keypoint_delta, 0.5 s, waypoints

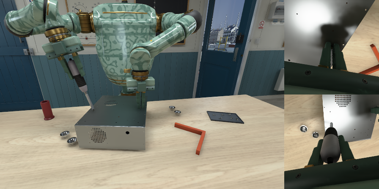R -242 100 485, 25 97 5, 96 -25 14, 31. L -10 247 524, 0 100 0, 99 0 15, 6. Base. Camera 364, 0 35 94, 100 1 0

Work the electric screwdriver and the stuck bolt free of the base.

R500500499530492504471508495 L503511500496501501505501502 B500500500
